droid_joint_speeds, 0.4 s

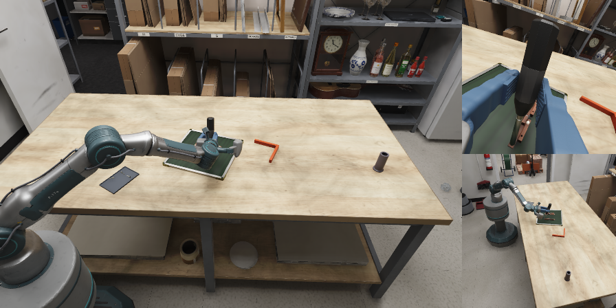R joints 59 55 68 94 54 61, 623 -606 135, 96 -4 -28, -4 -100 0, 32. Torso joints 11. Base. Camera -473 -708 926, 77 2 -63, 3 -100 1

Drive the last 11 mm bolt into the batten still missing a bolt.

[-0.14, 0.09, -0.48, -0.97, -0.24, 0.99, 0.99, 0.000, 0.000, 0.000, 0.000]
